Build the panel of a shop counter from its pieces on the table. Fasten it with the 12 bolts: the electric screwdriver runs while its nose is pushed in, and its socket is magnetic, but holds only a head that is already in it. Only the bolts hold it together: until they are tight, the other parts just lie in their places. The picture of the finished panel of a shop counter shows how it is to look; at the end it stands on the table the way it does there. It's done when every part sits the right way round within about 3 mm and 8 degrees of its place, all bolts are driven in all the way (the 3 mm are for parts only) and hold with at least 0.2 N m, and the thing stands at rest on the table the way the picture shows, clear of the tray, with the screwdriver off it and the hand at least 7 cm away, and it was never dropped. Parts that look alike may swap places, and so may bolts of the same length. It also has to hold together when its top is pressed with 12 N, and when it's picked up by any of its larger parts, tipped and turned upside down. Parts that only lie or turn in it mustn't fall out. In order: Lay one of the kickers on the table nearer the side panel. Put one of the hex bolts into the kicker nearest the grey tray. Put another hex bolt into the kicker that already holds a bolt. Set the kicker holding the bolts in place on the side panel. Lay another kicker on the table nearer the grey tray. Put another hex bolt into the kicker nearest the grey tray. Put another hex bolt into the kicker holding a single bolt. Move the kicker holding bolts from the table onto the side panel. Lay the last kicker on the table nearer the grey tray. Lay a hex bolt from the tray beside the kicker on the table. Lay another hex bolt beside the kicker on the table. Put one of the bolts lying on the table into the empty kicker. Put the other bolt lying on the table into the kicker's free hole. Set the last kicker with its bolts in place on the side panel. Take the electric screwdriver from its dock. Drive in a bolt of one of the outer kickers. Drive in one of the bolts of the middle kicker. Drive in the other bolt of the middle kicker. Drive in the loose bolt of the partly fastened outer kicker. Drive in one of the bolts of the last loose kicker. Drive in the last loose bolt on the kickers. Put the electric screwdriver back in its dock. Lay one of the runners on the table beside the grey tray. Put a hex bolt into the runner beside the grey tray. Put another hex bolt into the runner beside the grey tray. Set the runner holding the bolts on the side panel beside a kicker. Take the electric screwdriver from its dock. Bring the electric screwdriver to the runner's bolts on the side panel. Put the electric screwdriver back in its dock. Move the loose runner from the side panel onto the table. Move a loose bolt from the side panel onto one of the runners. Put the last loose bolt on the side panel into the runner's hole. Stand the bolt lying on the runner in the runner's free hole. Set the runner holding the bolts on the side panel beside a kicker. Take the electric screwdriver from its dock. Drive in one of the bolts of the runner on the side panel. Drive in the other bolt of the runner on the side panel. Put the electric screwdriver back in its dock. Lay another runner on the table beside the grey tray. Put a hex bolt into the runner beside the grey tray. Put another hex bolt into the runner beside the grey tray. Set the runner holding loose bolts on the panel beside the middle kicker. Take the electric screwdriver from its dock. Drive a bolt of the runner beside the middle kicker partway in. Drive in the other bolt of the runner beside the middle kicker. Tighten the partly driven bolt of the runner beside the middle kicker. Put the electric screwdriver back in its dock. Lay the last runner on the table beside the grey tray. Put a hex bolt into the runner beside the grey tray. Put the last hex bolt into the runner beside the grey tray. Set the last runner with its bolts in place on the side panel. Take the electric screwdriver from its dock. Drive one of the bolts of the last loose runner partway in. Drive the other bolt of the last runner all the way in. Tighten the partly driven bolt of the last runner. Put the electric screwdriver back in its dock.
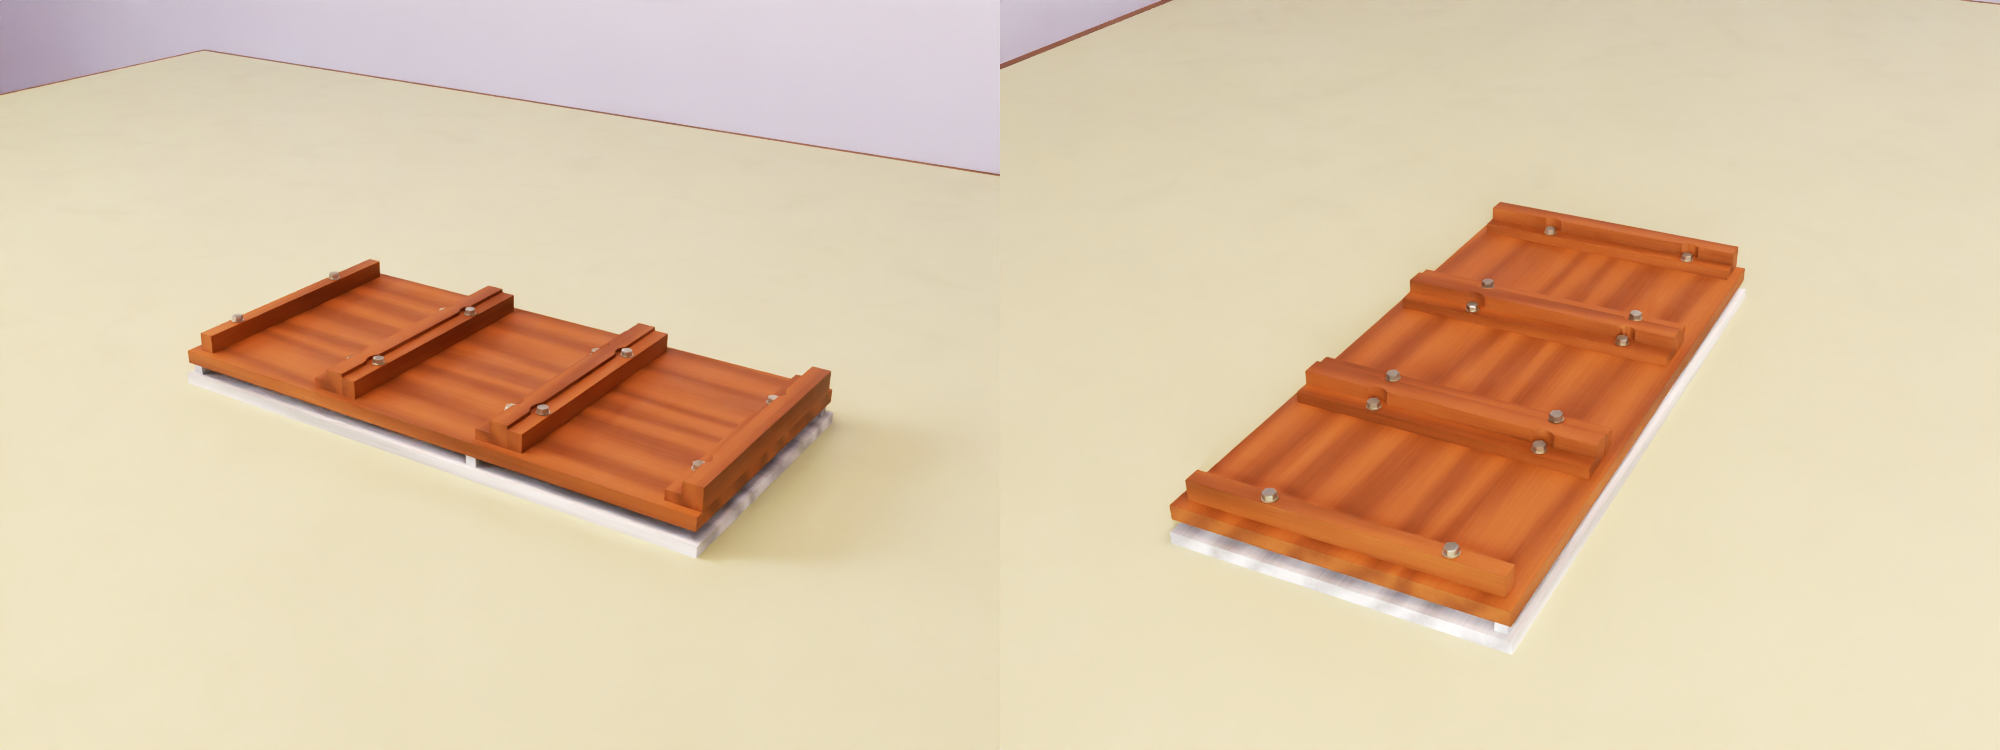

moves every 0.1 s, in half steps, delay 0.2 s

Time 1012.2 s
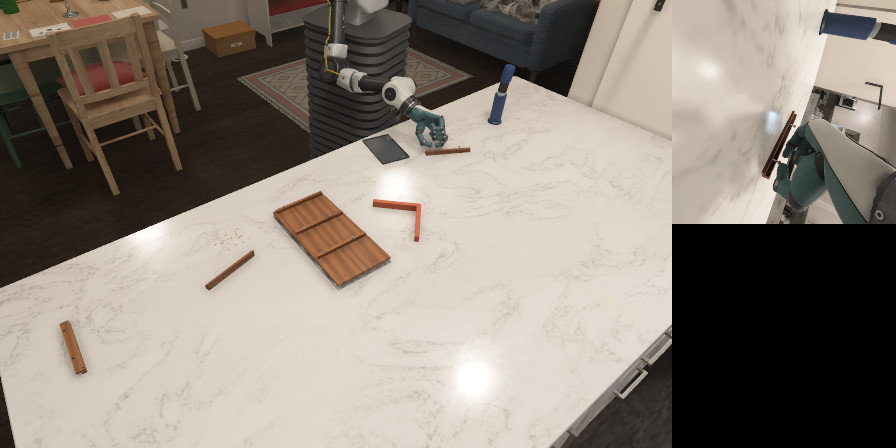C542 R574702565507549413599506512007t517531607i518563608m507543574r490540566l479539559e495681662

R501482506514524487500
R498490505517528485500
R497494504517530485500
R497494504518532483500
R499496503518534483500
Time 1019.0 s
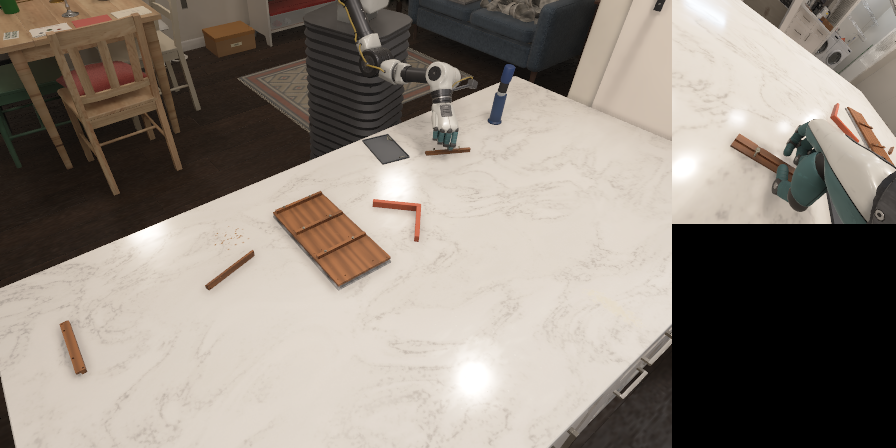C542 R586705565500600496510496401004t518533605i518561607m507543567r490541560l479540554e533670655

R504508503l500499504
R499504503m500501502
hold
hold
hold
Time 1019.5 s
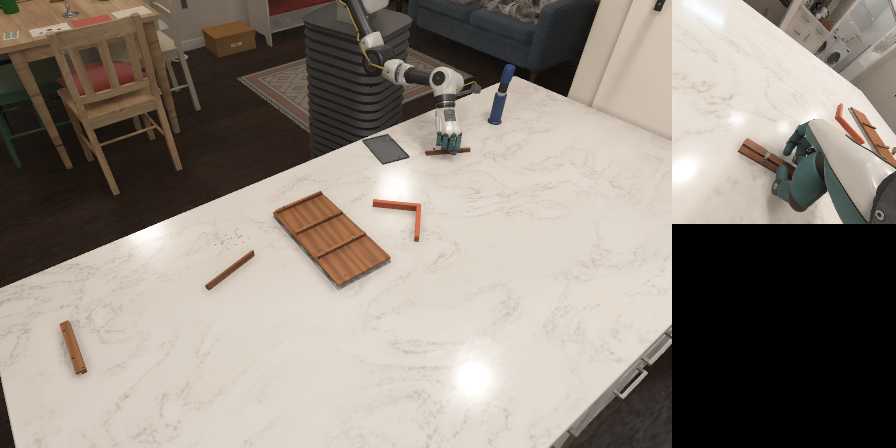C542 R586707565500600495509495401006t518532606i518563608m506544574r490540566l479539559e534669655

Rt500505500i500495500
hold
Ri500495500
Ri501495500
Ri501495500
Rt500498499i500499499
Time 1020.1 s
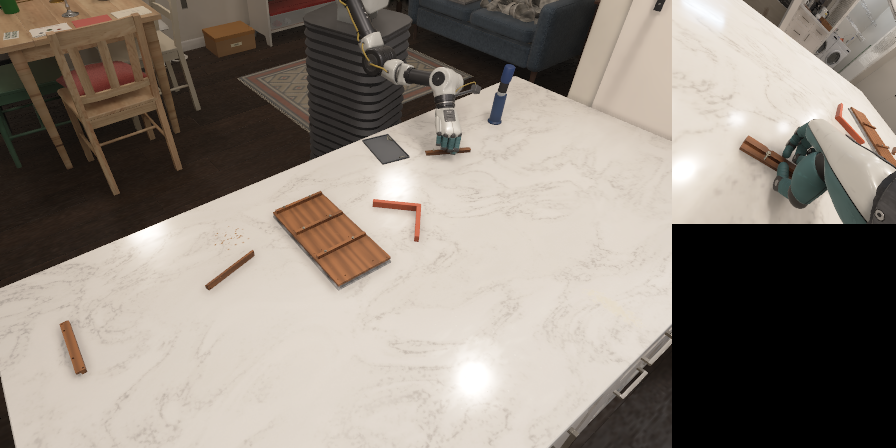C542 R586707565500600495509495401000t518536606i518558608m506544574r490540566l479539559e534669655

Rt500500498i500498498m500500497r500500498l500500498
Rt500501498i500499498r500500497
Rt500503499i500497499m500500497l501500497
Rm500500497r500500497
Rm500500497r500500497l500501498
